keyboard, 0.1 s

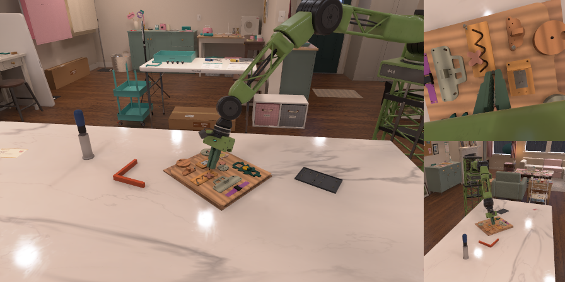R -4 570 880, -28 91 -30, -74 0 68, 6. Base. Camera 593, 0 45 89, 100 0 0

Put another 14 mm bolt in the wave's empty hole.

> f1 x6
